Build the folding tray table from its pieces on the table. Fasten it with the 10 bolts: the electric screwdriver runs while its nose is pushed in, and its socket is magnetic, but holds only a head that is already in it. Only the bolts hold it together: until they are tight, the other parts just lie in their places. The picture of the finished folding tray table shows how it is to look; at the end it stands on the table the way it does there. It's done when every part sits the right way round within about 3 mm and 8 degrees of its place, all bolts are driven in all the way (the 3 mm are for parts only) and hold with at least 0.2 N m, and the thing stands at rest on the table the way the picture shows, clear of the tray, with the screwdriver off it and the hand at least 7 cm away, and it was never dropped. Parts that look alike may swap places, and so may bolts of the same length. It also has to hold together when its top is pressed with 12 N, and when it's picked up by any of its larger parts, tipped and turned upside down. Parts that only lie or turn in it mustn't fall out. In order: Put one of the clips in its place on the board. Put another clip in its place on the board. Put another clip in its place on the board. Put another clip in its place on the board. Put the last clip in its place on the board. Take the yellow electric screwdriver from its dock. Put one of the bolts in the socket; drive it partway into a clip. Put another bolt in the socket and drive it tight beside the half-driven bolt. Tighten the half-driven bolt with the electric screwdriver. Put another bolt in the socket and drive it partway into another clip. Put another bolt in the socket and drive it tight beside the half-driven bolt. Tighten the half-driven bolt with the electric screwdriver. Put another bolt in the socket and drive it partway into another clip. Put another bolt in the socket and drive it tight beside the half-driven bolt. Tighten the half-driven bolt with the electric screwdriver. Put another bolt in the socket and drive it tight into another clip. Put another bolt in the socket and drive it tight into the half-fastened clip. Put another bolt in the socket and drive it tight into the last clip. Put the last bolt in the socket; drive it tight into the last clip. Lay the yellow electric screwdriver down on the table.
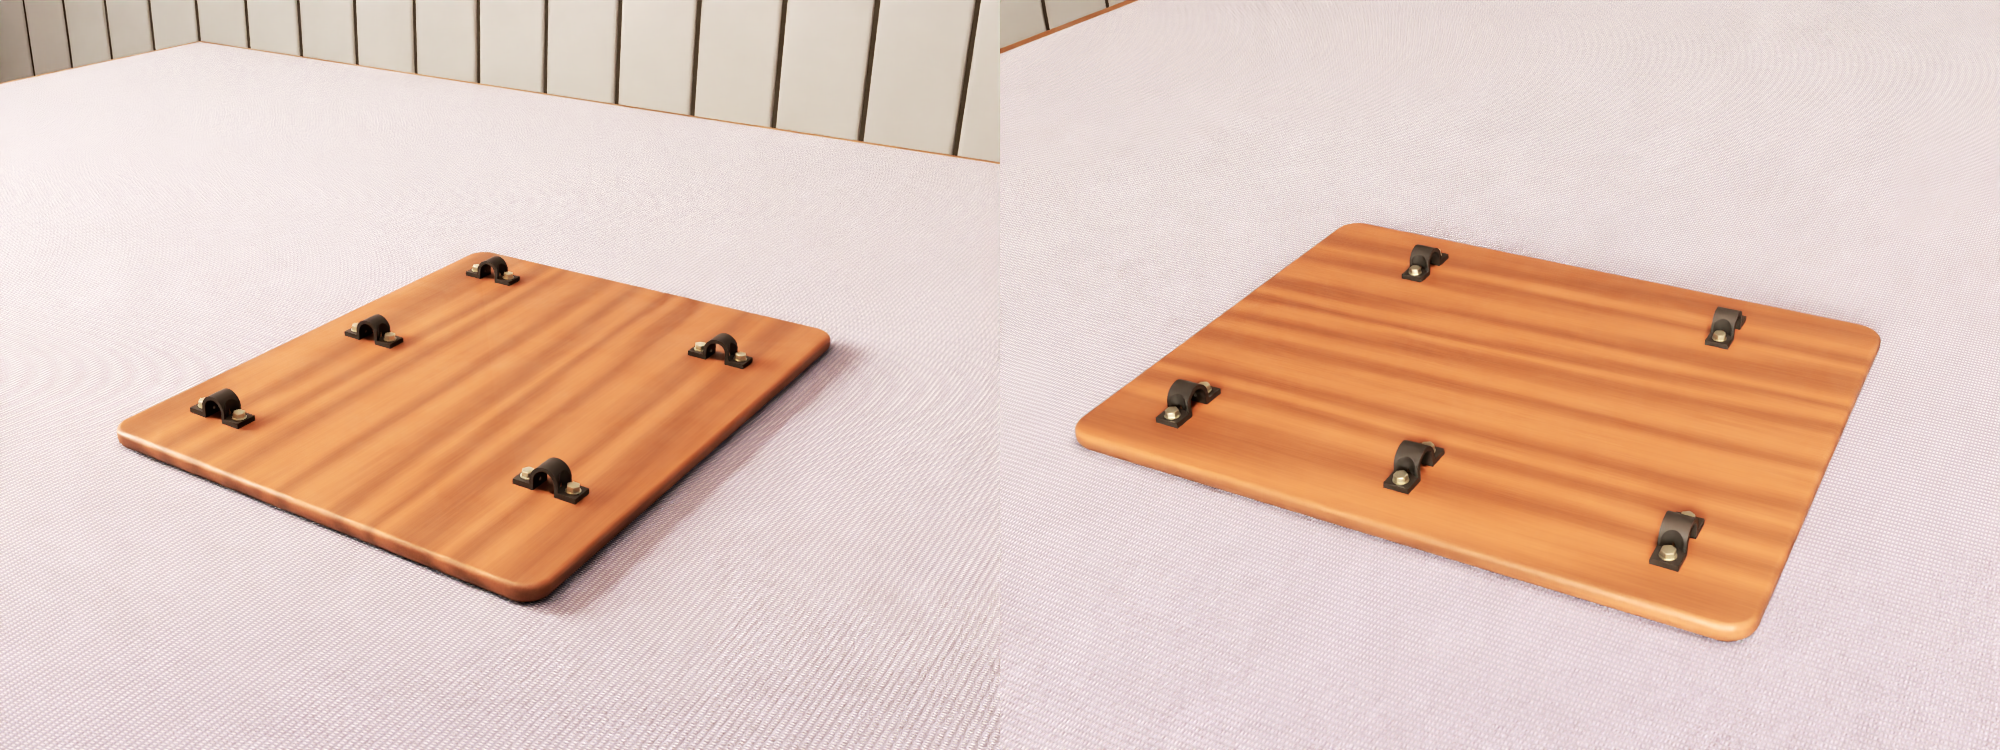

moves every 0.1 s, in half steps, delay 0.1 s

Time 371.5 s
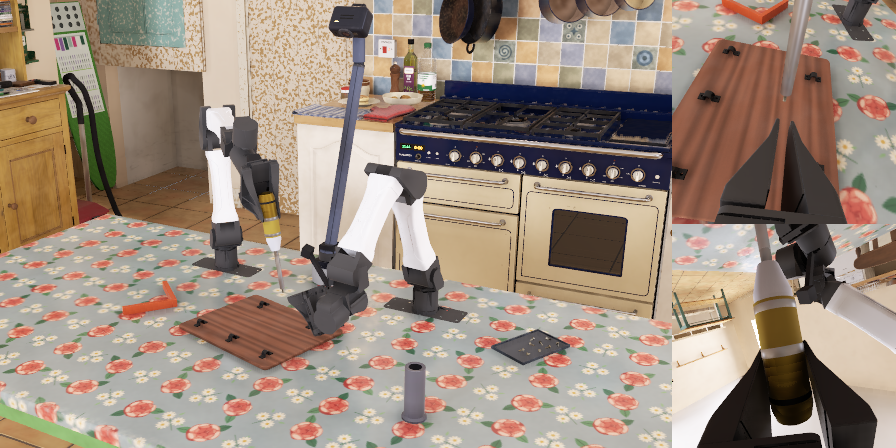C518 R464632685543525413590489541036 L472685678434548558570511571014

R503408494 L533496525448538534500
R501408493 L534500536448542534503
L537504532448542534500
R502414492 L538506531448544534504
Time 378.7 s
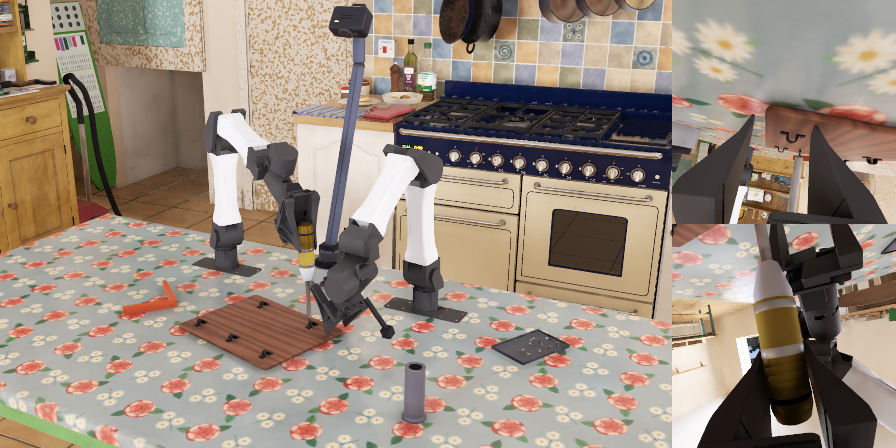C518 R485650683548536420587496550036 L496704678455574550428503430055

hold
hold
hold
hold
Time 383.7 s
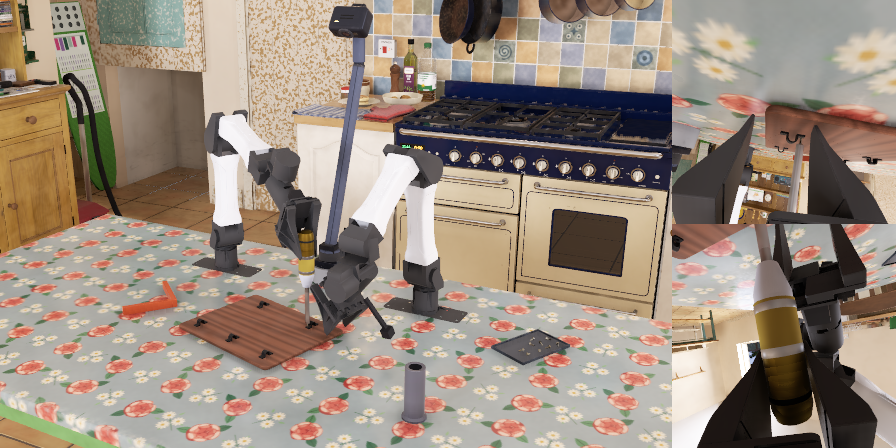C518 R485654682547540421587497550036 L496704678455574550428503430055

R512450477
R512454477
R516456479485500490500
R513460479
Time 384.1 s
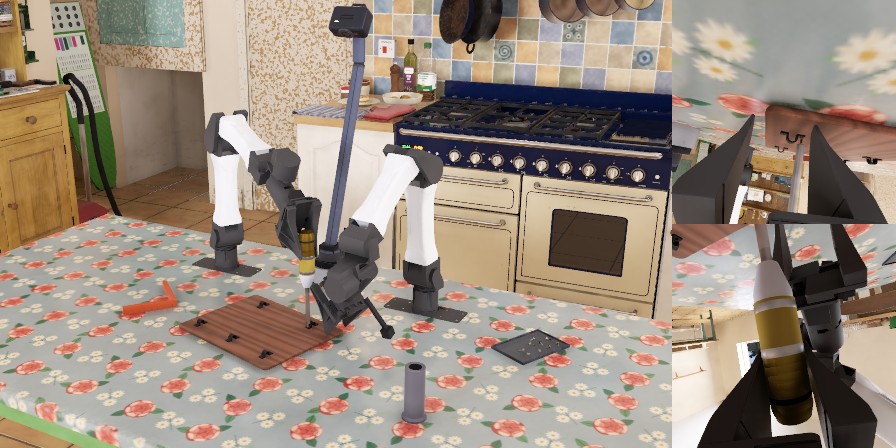C518 R485654682547540421587497550036 L496704678455574550428503430055

R512462477
hold
hold
hold
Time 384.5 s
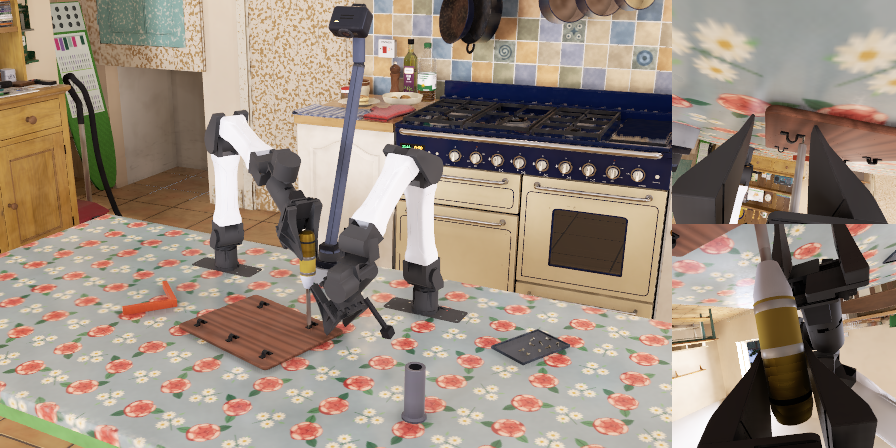C518 R486655681547539421587497550036 L496704678455574550428503430055

hold
hold
hold
hold
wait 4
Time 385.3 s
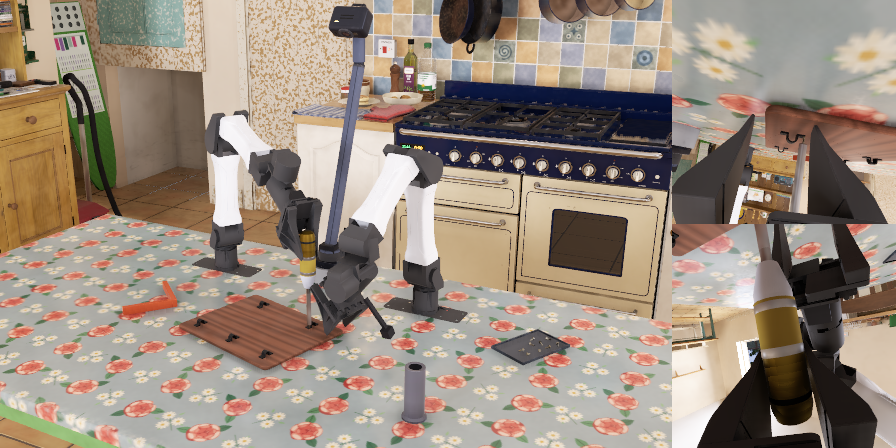C518 R486654681547539421587497550036 L496704678455574550428503430055

hold
hold
hold
hold
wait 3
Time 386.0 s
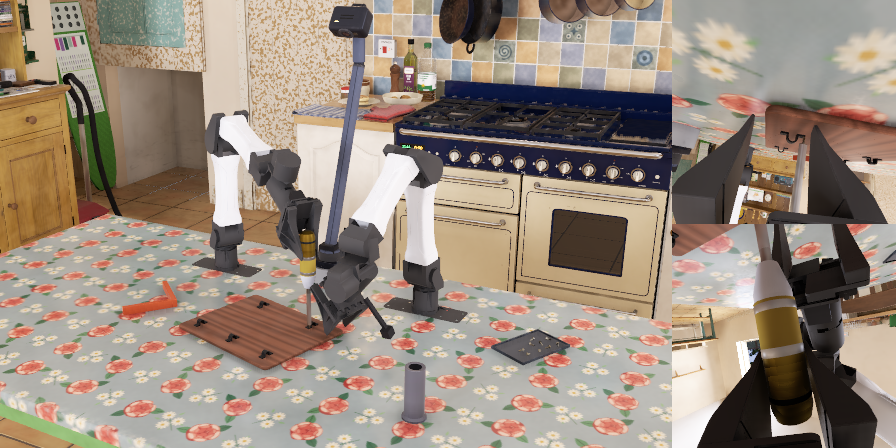C518 R486654681547539421587497550036 L496704678455574550428503430055

hold
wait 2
R508452486486500492500
R504434491483500487500
R502420495480500486500
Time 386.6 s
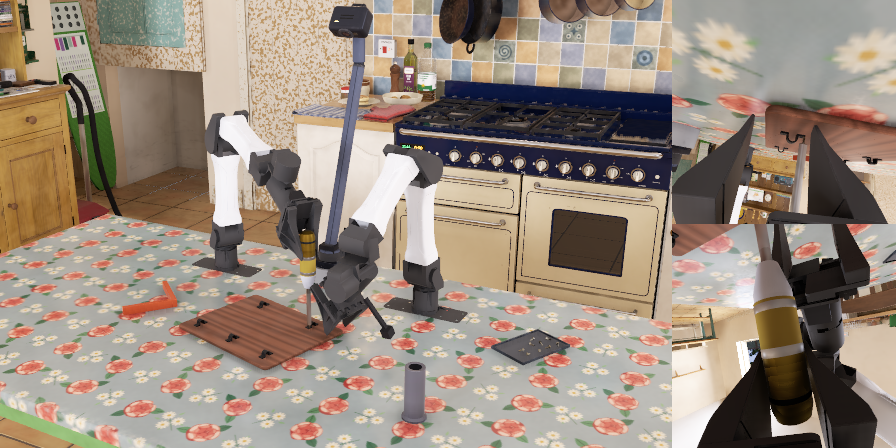C518 R486654681547539421587497550036 L496704678455574550428503430055

R499412498479500484500
R497406499479500482500
R498404497
hold
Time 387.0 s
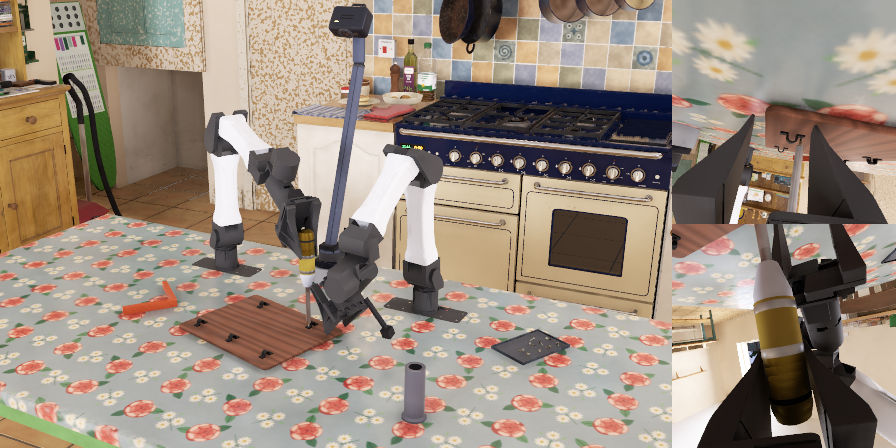C518 R485653682547538421587496550036 L496704679455574550428503430055

hold
hold
hold
hold
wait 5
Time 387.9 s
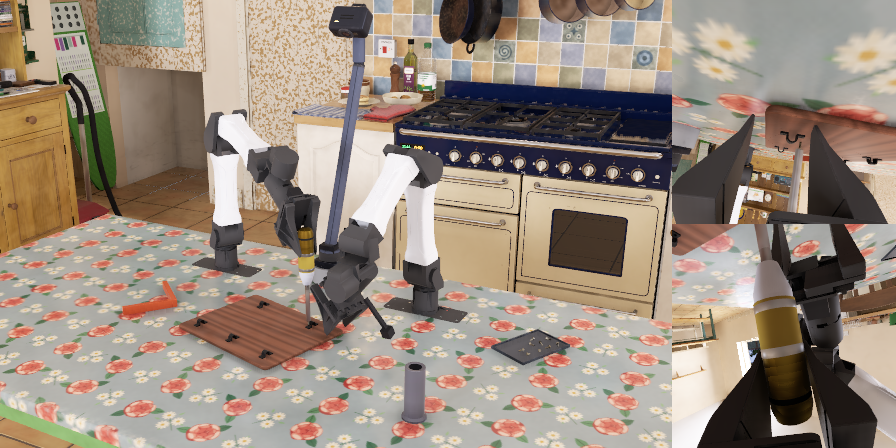C518 R485652682547538421587496550036 L496704678455574550428503430055

hold
hold
hold
hold
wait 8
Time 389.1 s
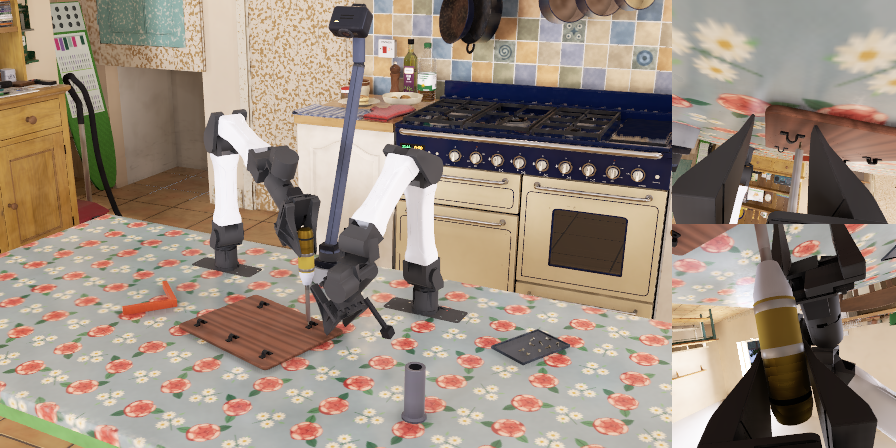C518 R485652682547538421587496550036 L496704678455574550428503430055

hold
R504422491
R504428491479500487500
R506432490478500489500
R505436488
R506436485480500488500
R512436484
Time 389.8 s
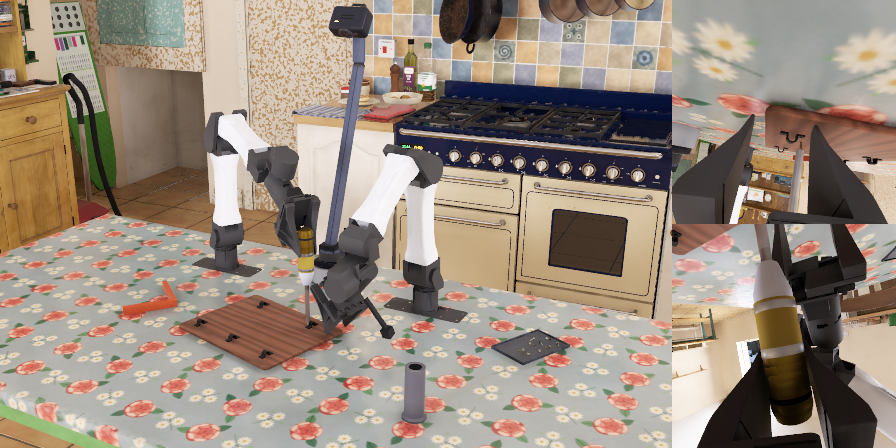C518 R484653682547539421587497550036 L496704678455574550428503430055

R510436481
hold
R512440480481500487500
R512442480
R513444479
R513442479480500488500
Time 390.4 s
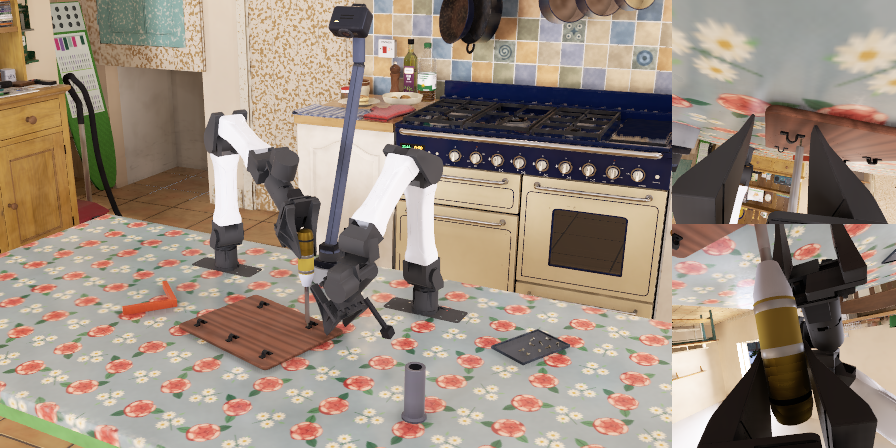C518 R485654682547539421587497550036 L496704678455574550428503430055

R511444478481500487500
R510444476481500487500
R512446477482500489500
hold
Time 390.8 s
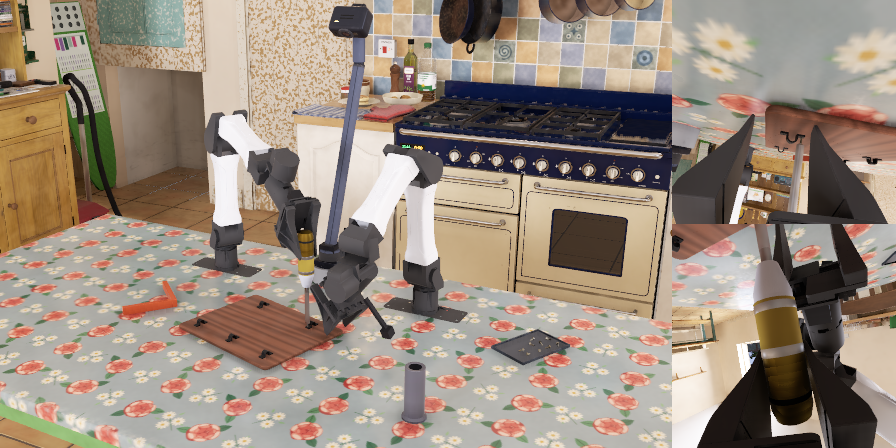C518 R485654682547540421587497550036 L496704678455574550428503430055

R512448477
hold
hold
hold
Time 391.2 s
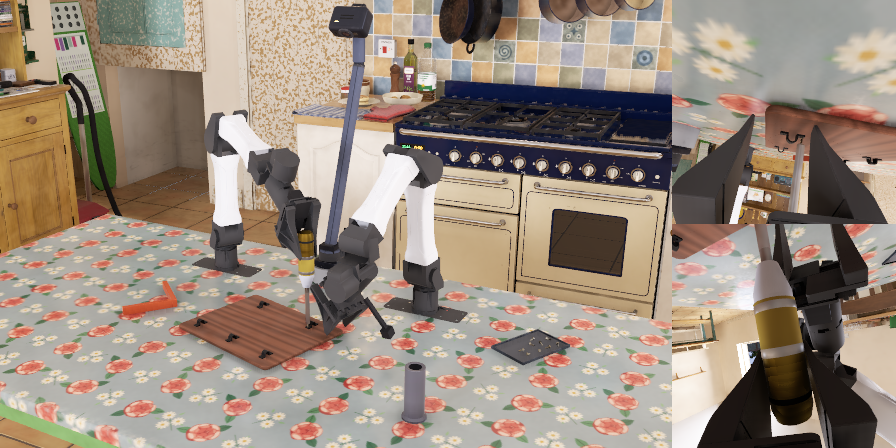C518 R485654682547539421587497550036 L496704678455574550428503430055

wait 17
R511446478
R509426483479500487500
R506404490474500482500
R504404491
R505410493477502483500
R505412493479502482500
hold
R507420487478500485500
R510428481479500487500
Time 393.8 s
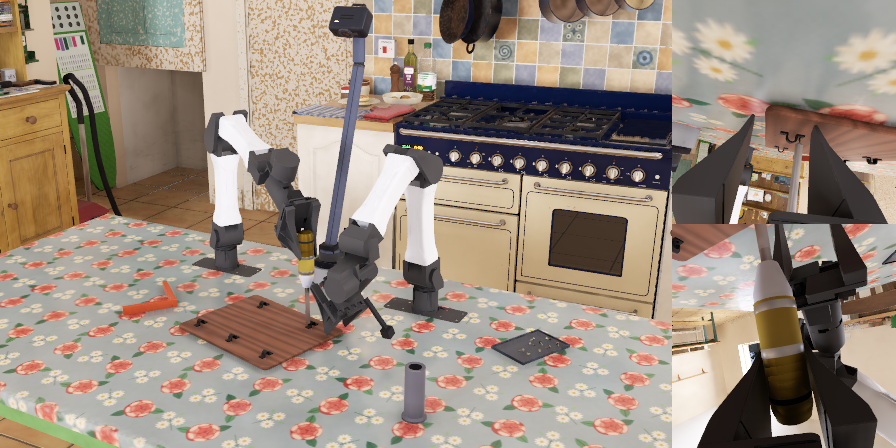C518 R485654682546540421587496549036 L496704678455574550428503430055

R512432480
R512436480
R511438478480500488500
R511440478
R513444479
R513444479481500487500
R511446475482500489500
R513446479
R513442479
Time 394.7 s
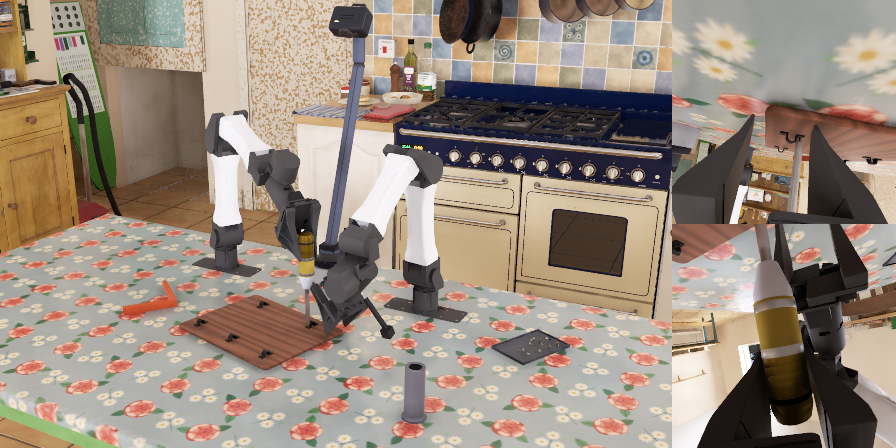C518 R485656682546541421587496549036 L496704678455574550428503430055

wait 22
R510430481479500487500
R507412484475500484500
R507404487473500485500
R507406487472498486500
R504406486
hold
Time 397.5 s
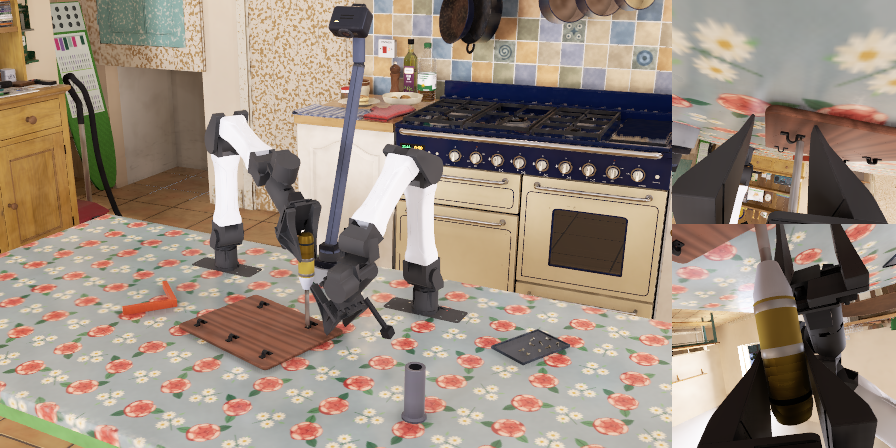C518 R485655682547541421587497550036 L496704679455574550428503431055

R508414486475500484500
R511426482478500485500
R512432480479500487500
R513436481
R511438478
R512440477481500487500
R513444479
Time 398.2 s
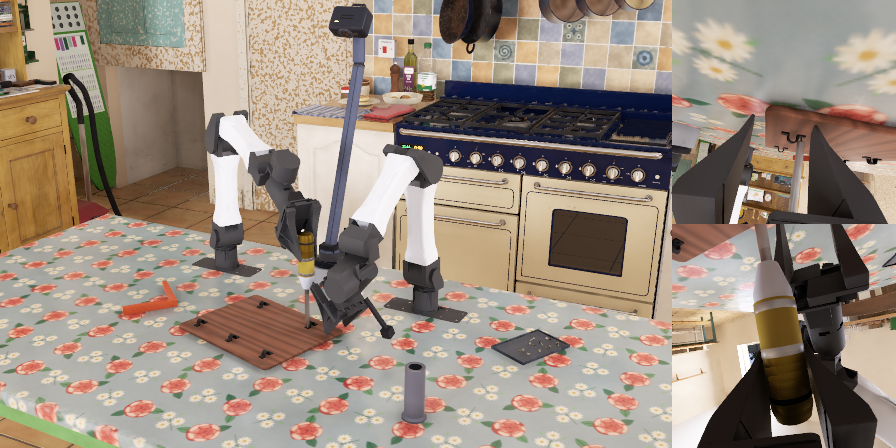C518 R485655682547541421587497550036 L496704678455574550428503430055

R513446479
R513448479482500489500
R513450479
R512452477
hold
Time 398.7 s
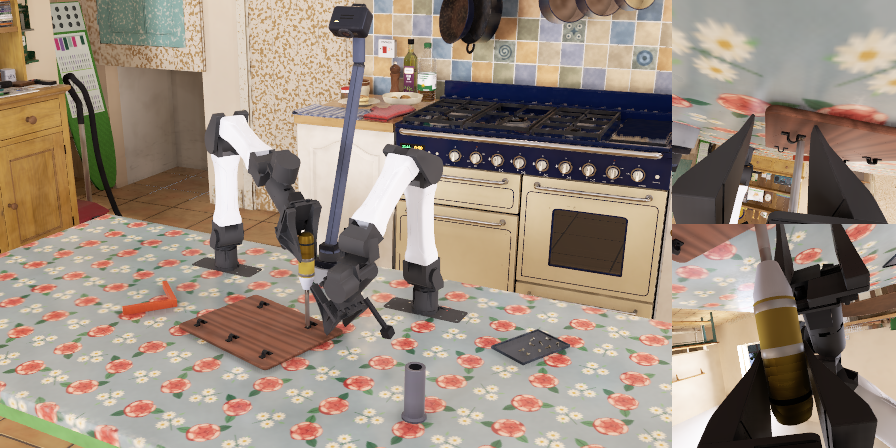C518 R485656682547541422587497550036 L496704678455574550428503430055

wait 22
R509460483486500492500
R505478493494500497500
R497508504504500503500
R487548514515500510500
R483586528526500518500
R474620540537500525500
R463644548545500532500
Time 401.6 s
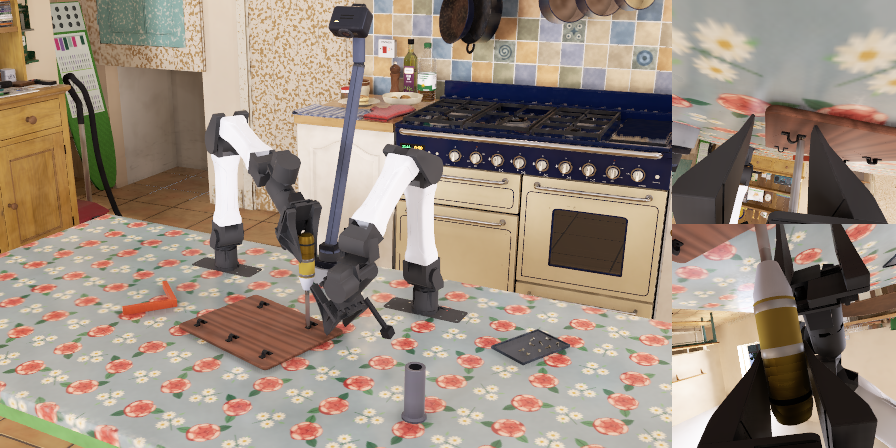C518 R485657682547542422587496550036 L496704679455574550428503430055

R460654555549500534500
R458658560550500536500
R457658559
hold
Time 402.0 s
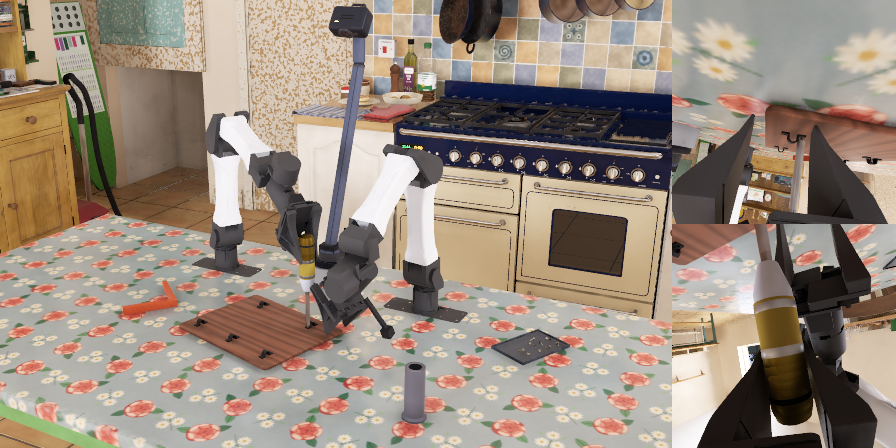C518 R486658682547543423586495550036 L496704678455574550428503430055

hold
hold
R456656560
hold
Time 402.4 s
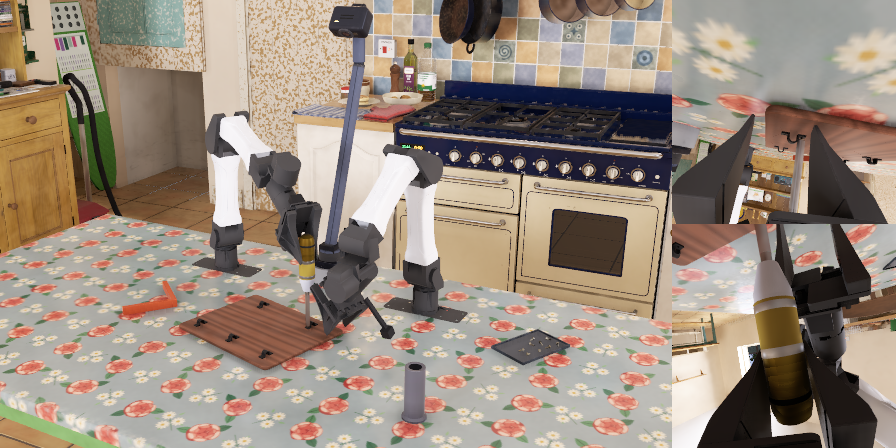C518 R486658682547543423586495550036 L496704678455574550428503430055

hold
hold
R456656560
hold
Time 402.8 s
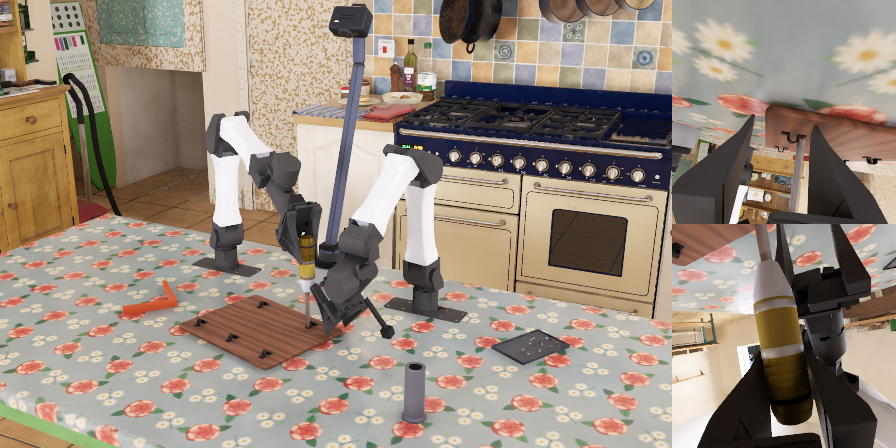C518 R486658682547543423586495550036 L496704678455574550428503430055

R455656558
R462628547542502529500
R480566525521502518500
R493508508504500507500
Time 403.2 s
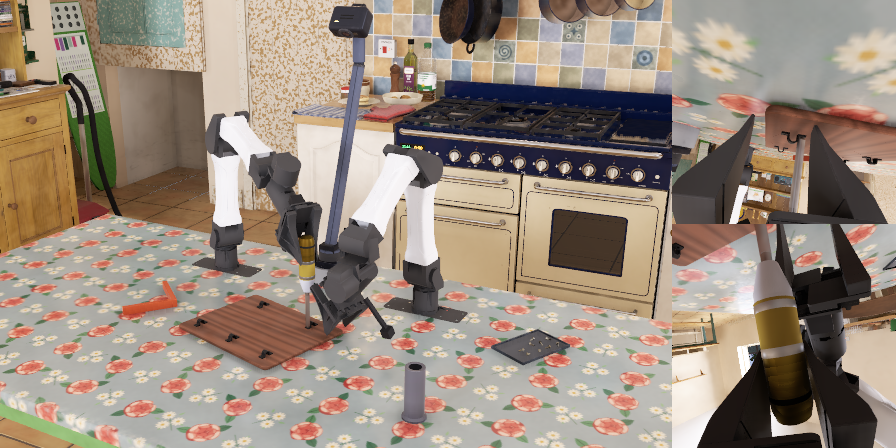C518 R486658682547542422586496550036 L496704678455574550428503430055

R499460494491502496500
R504428486480502488500
R507410484475500484500
R512402484472500483500
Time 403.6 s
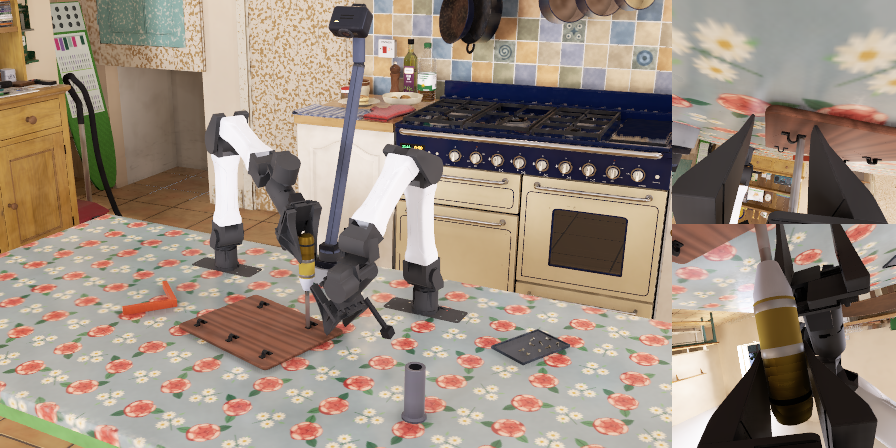C518 R485656682547541421587497550036 L496704678455574550428503430055

hold
hold
hold
hold
hold
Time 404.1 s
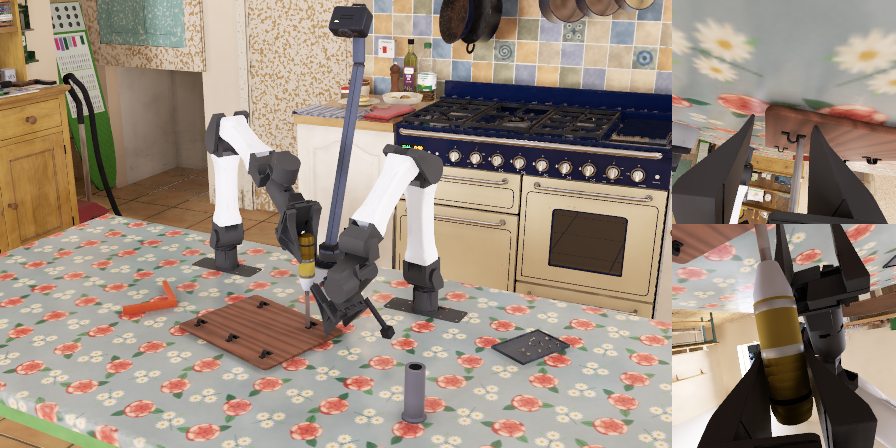C518 R485656682547540421587497550036 L496704678455574550428503430055

hold
hold
hold
hold
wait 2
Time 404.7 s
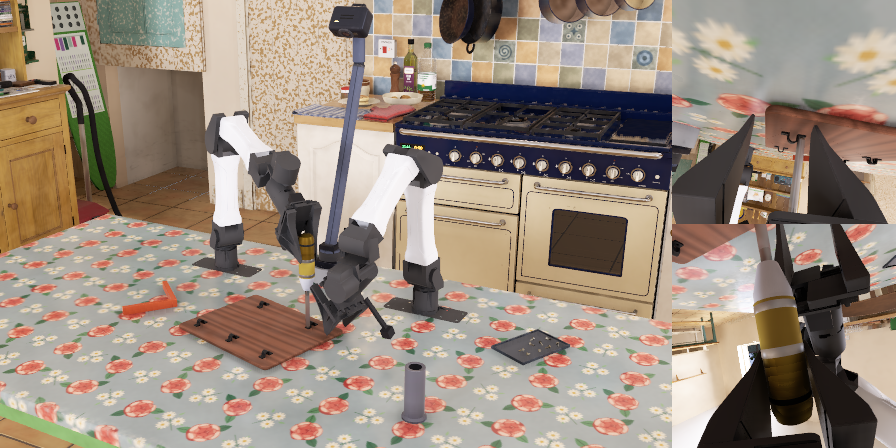C518 R485656682547541421587497550036 L496704678455574550428503430055

hold
hold
hold
hold
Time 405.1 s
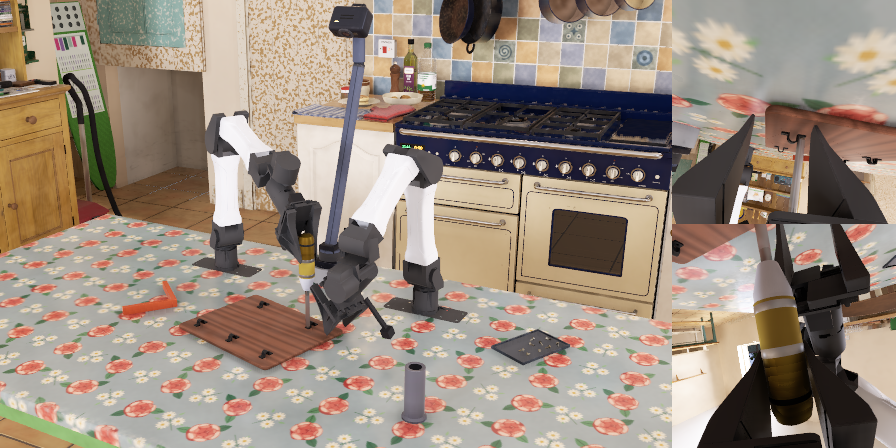C518 R485656682547541421587497550036 L496704678455574550428503430055

hold
hold
hold
hold
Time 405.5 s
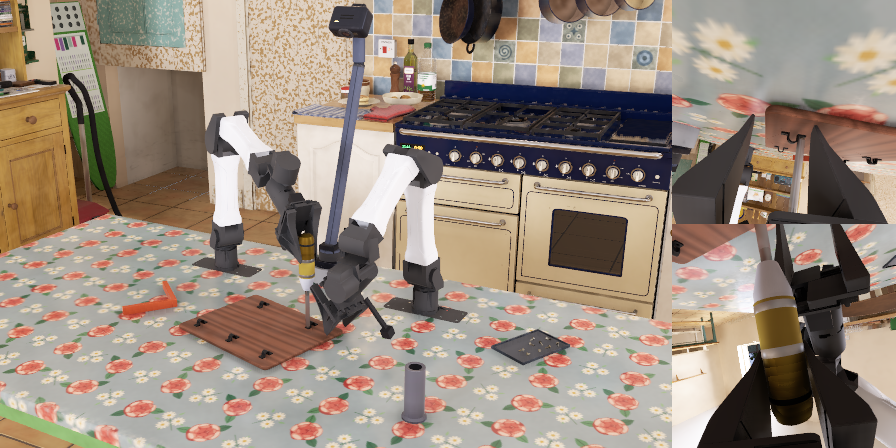C518 R485656682547541421587497550036 L496704678455574550428503430055

hold
hold
hold
hold
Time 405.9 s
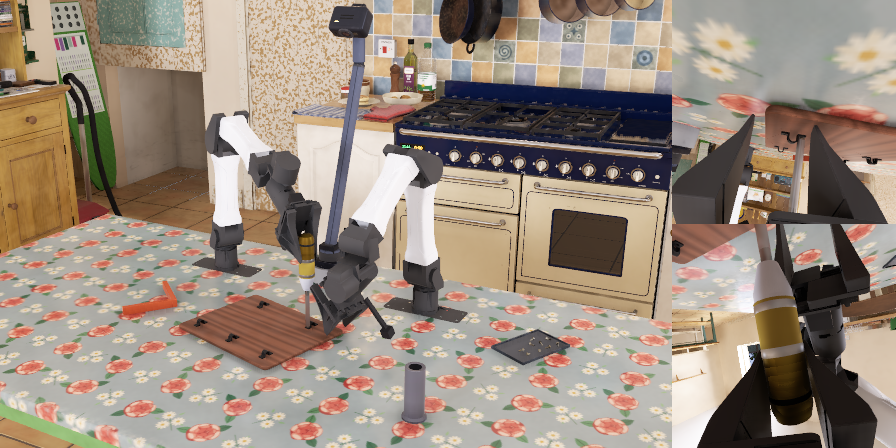C518 R485656682547541421587497550036 L496704678455574550428503430055

hold
hold
hold
hold
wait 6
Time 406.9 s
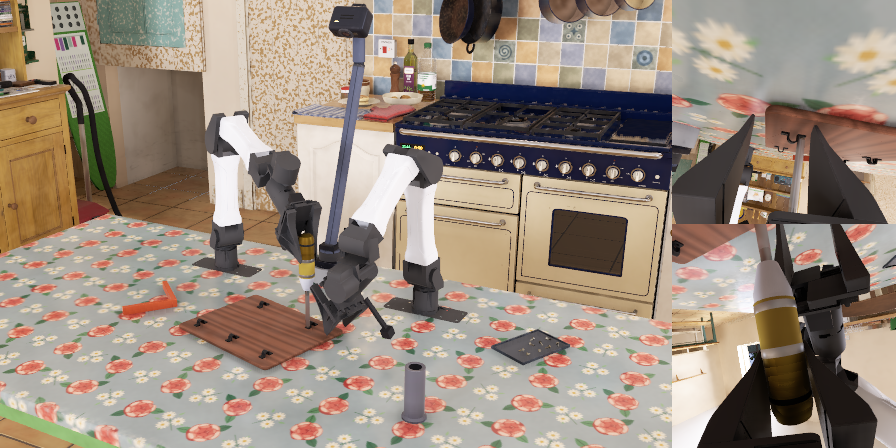C518 R485656682547541421587497550036 L496704678455574550428503430055

hold
hold
hold
hold
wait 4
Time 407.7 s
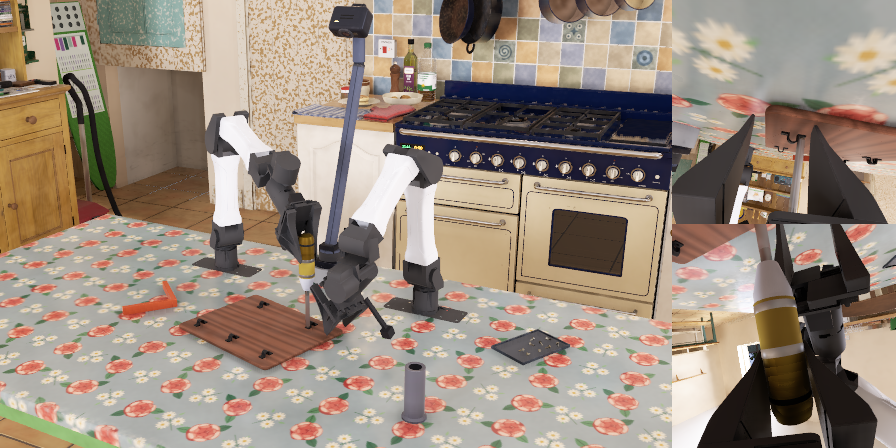C518 R485656682547541421587497550036 L496704678455574550428503430055

hold
hold
hold
hold
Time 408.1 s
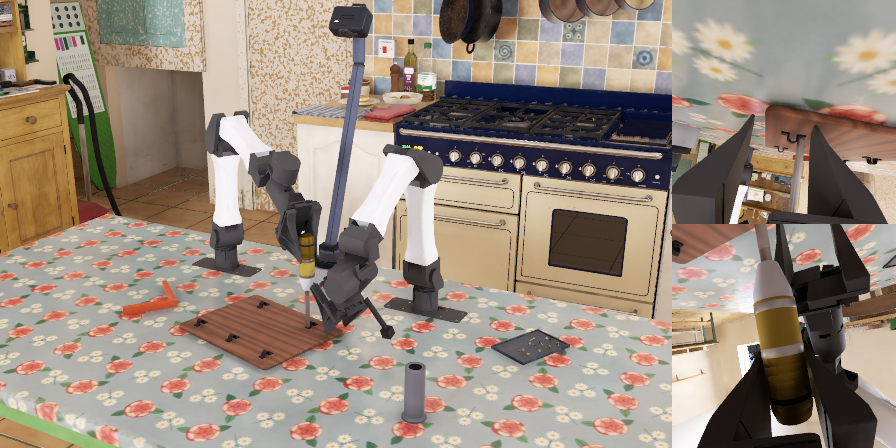C518 R485656682547541421587497550036 L496704678455574550428503430055

hold
hold
hold
hold
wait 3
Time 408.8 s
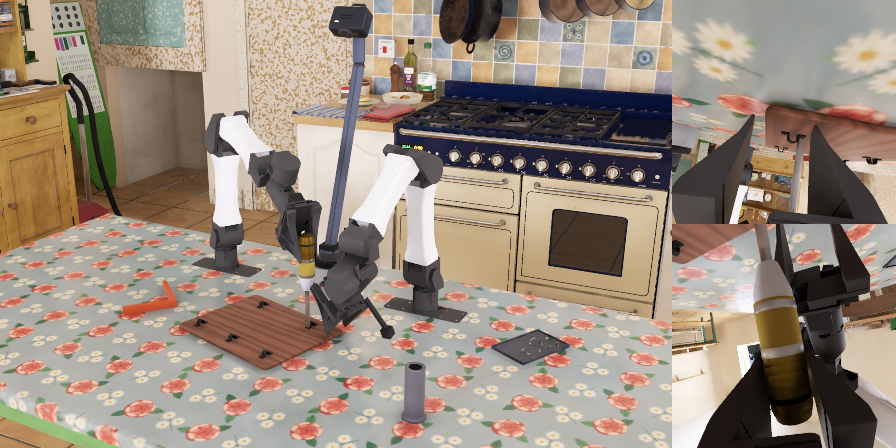C518 R485656682547541421587497550036 L496704678455574550428503430055

hold
hold
hold
hold
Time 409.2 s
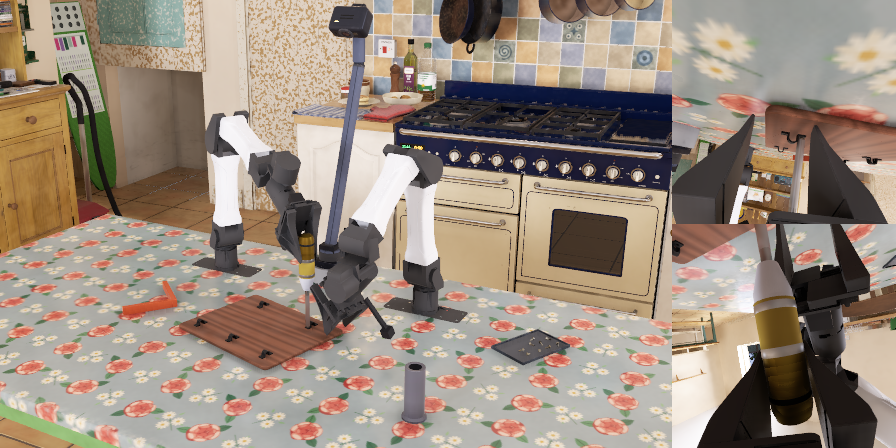C518 R485656682547541421587497550036 L496704678455574550428503430055

hold
hold
hold
hold
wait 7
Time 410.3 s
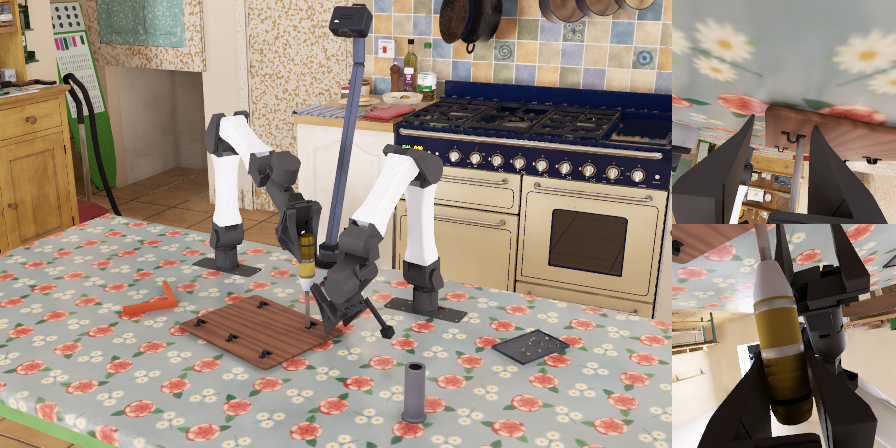C518 R485656682547541421587497550036 L496704678455574550428503430055

hold
hold
hold
hold
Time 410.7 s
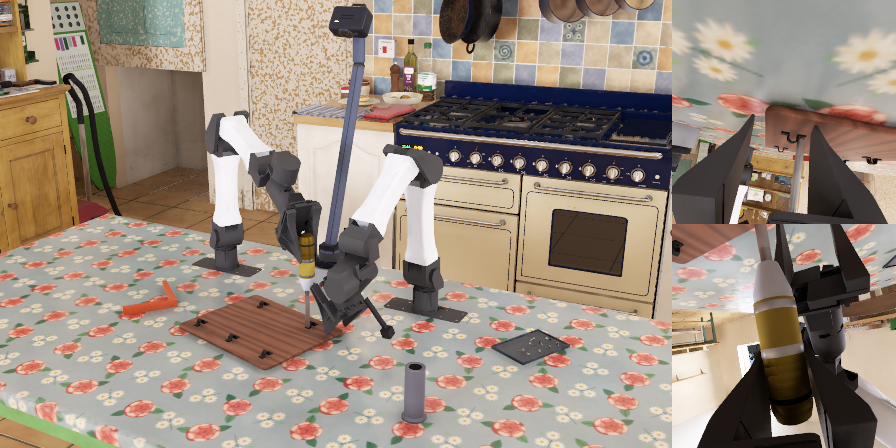C518 R485656682547541421587497550036 L496704678455574550428503430055

hold
hold
hold
hold
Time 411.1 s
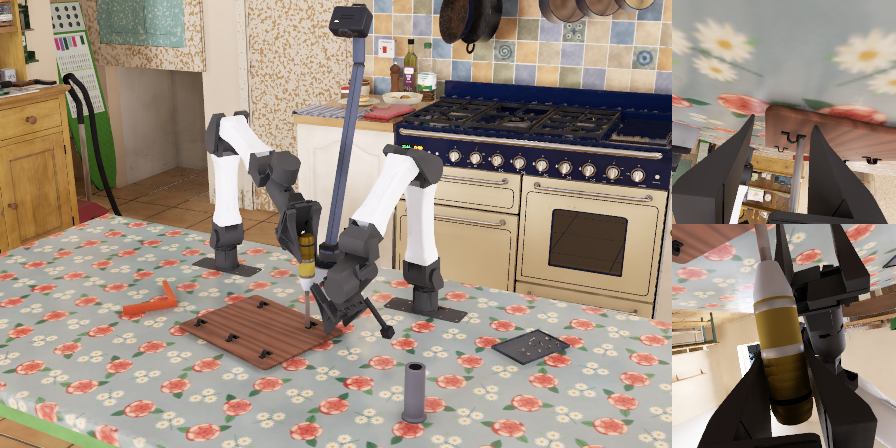C518 R485656682547541421587497550036 L496704678455574550428503430055

hold
hold
hold
hold
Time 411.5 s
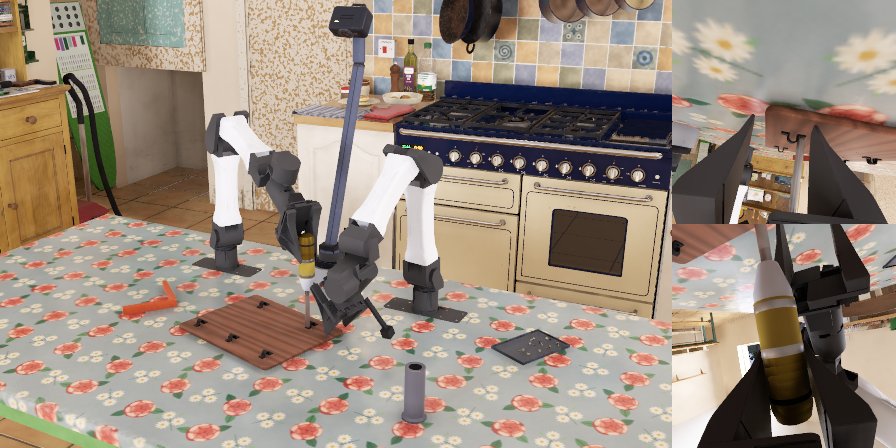C518 R485656682547541421587497550036 L496704678455574550428503430055

hold
hold
hold
hold
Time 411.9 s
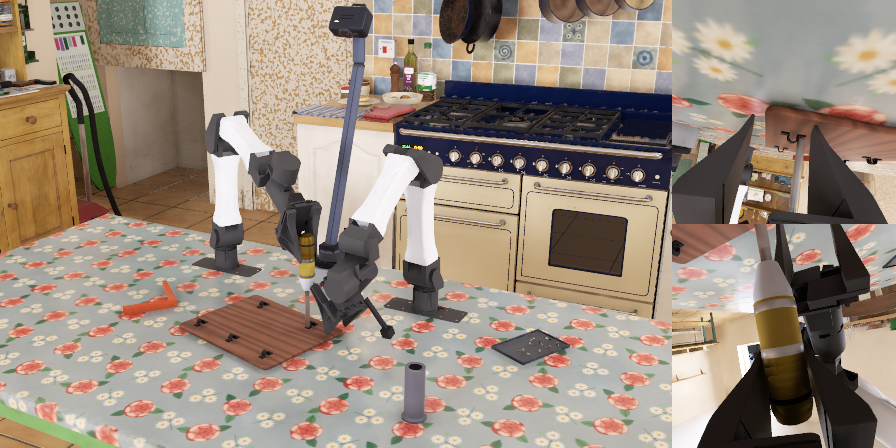C518 R485656682547541421587497550036 L496704678455574550428503430055

hold
hold
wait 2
R511400482471500482500
R512378480465500478500
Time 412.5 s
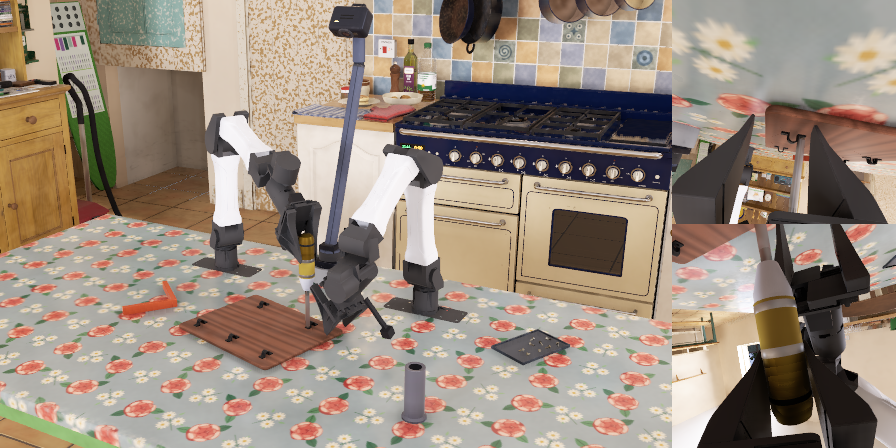C518 R485656682547540421587497550036 L496704678455574550428503430055

R515352478457500473500
R515326478453500469500
R514304480449500467500
R513296481452500467500
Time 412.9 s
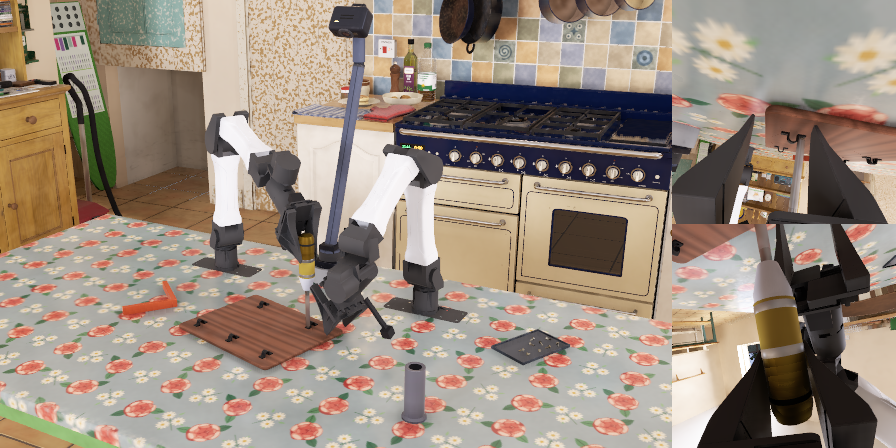C518 R485655681547540421587497550036 L496704678455574550428503430055

R509304483456500472500
R506342494470500480500
R497378499481500487500 L518520504
R486388503484502488500 L510512501501500493500
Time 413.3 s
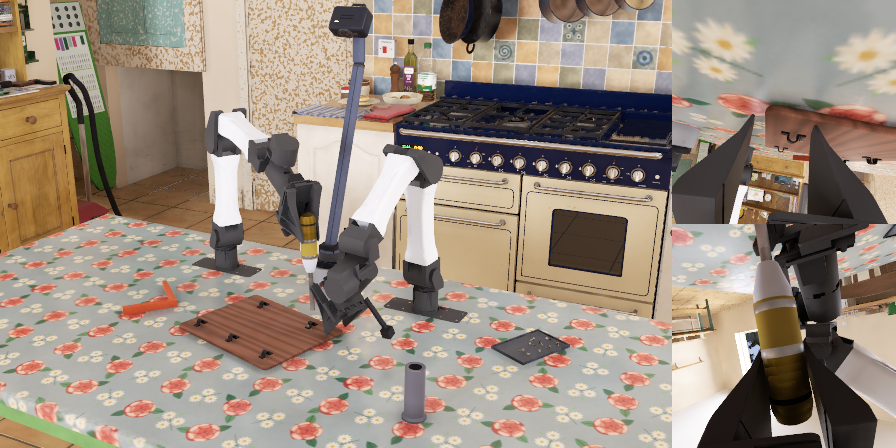C518 R486642680548534419587497550036 L496704679455574550428503431055

R476384507482504485500 L503502496499500498500
R456382504477506479500 L502492495497500499500
R438380500469510474500 L500482496
R429378504465512471500 L502466495
